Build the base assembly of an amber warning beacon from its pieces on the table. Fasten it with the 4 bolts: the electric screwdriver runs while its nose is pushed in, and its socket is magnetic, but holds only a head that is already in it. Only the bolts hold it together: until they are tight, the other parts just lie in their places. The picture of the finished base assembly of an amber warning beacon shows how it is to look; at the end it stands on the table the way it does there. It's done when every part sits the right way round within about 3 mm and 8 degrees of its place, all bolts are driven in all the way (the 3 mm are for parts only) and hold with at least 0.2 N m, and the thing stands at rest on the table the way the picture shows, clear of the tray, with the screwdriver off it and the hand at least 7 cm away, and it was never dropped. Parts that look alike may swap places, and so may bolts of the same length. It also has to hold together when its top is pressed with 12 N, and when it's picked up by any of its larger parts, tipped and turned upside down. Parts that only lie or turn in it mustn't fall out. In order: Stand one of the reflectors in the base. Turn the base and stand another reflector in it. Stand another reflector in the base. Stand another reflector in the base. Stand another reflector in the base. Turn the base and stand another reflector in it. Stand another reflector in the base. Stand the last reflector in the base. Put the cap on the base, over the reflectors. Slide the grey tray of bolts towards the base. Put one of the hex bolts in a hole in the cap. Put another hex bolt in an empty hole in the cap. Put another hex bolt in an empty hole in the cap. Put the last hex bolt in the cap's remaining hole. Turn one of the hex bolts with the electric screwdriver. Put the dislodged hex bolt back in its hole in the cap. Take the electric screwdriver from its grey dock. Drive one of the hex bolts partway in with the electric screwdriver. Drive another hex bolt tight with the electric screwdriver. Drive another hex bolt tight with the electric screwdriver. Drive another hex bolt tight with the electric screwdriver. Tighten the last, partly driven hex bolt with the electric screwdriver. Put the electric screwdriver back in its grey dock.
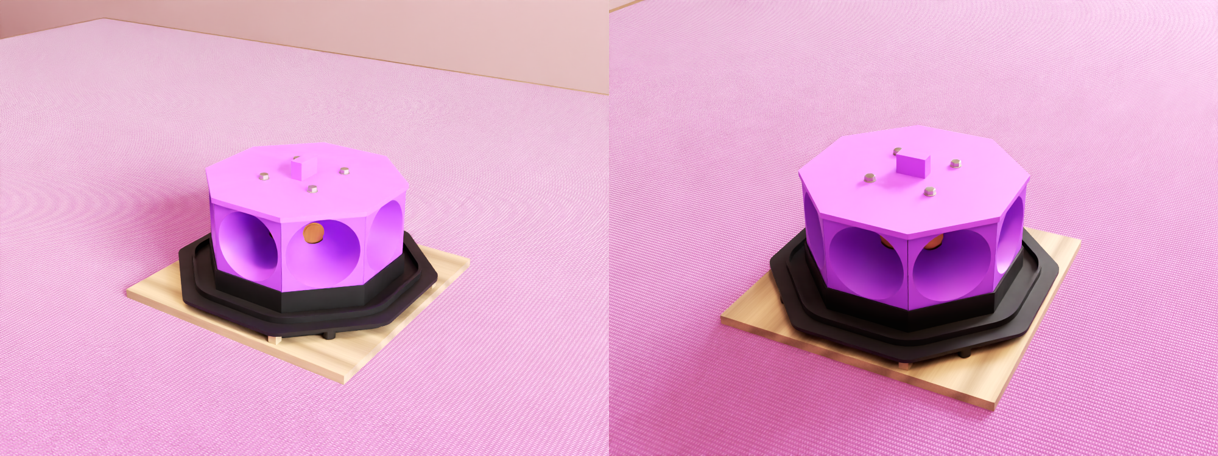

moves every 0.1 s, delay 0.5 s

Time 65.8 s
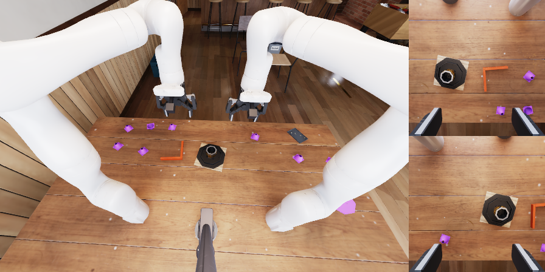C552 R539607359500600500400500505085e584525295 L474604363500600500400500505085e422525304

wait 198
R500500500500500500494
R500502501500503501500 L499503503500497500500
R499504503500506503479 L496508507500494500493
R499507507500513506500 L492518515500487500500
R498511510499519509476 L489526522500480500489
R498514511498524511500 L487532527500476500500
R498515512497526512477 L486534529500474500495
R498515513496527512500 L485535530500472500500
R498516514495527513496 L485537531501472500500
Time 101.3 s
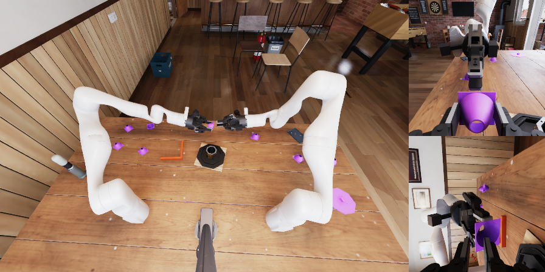C552 R522661405402517505517599499018e608574370 L509667405596526495494501400045e374601382

R492502501
R493501500
R495500500
hold
hold
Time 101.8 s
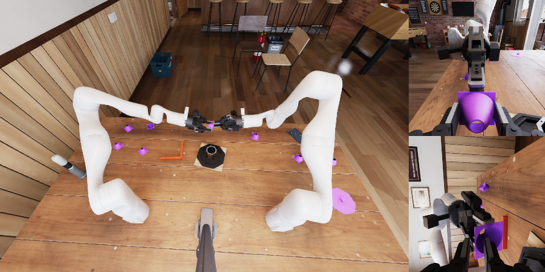C552 R517662404402517504517599499018e605575371 L509667405596526495494501400045e374601382

R500500500500500500481
hold
hold
hold
hold
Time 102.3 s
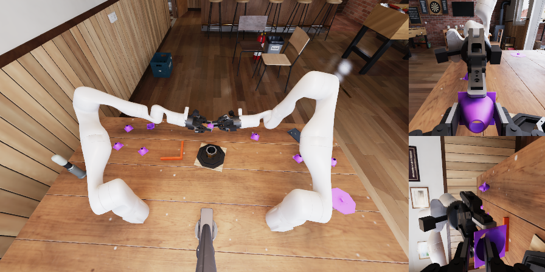C552 R514662405402517504517599499018e603576372 L509667405596526495494501400045e374601382

hold
hold
hold
hold
hold
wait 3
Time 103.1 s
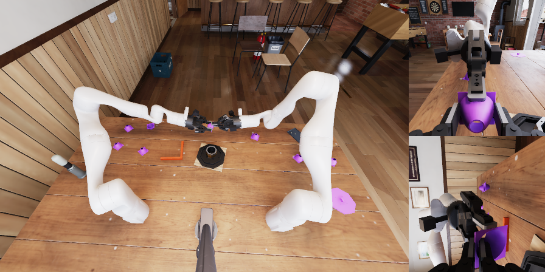C552 R514662405402517504517599499004e603576372 L509667405596526495494500400044e374601382

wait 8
L500499500500500500522
hold
hold
L500501500
L499501500
L497500500
L492498500
R501499500 L485495501
R503499499 L478494502499500501500
R506497498500499499500 L472495501497499502500
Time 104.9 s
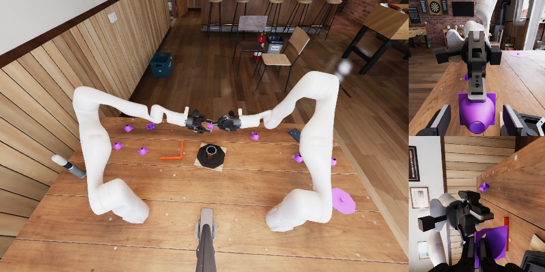C552 R514662404402517504517598499004e603576372 L509666405596526495494500400066e374600382

R511494495501496498500 L468498497494498505500e493471484
R516487488501490496500 L462503493489496511500
R520485482501485493500 L458505490485494515500
R521487476502481491500 L455508488483492518500
R521497474502479491500 L455510486482491519500
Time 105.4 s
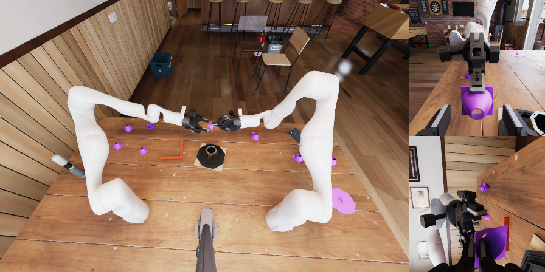C552 R514662404402517504517599499004e604576372 L503665405596526495495500400066e370597379

R519514476502480492500 L455510485482489520500
R517528478501482493500 L455510485482487520500
R514536480500484495500e489523518 L455510485483486520500
R511536481500486495500 L454510485484486520500
R503531484501489496500 L454510486486485520500
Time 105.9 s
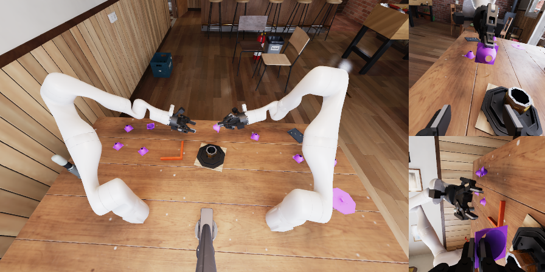C552 R523656397404526487526596506004e603568367 L483667402589545496506479402066e371574367

R496526487501493497500 L454510486487483520500
R490520490 L456510486488483520500
R489517491 L456509486489482520500
R491511495500500500500 L457509487491482519500
R494507496 L455509487492481519500
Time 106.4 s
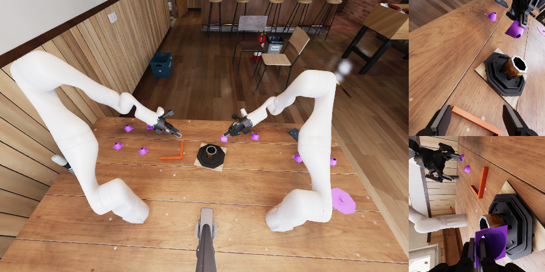C552 R531669386416537460533593517004e598575372 L459672394570572497540458418066e385551353

R496504498 L456509487493481519500
L458507488495481519500
L460507488496481518500
L460507488497481518500
L462508488498482517500
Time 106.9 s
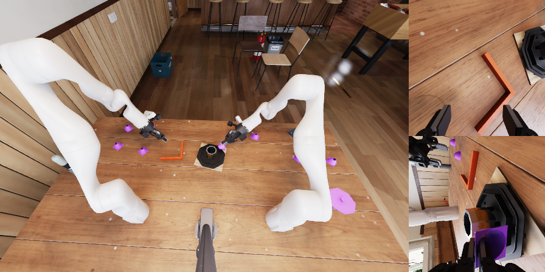C552 R527679381420539455534592519004e595580376 L435677387543590499576463446066e400539343

L471506492499487513500
L483504495499492508500
L493502498500497505500
hold
hold
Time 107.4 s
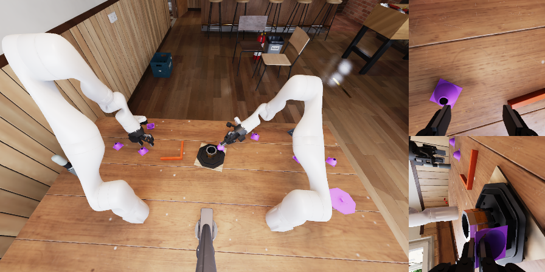C552 R526680380420539455534592519004e594581376 L412681380513599500597487481066e412535338

hold
L500500501
hold
hold
hold
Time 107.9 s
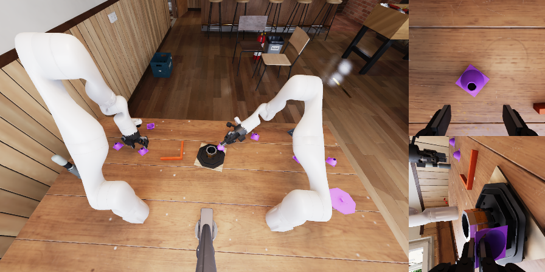C552 R526680380420539455534592519004e594581376 L404682377500600500600500495066e418535339

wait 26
L500500500500500500503
R499501500500499501500 L500501500500498500500
R497501499499498501500 L499502500500496500495
R495502498499498501500 L499504501500491500500
R495502498 L499505503500486500492
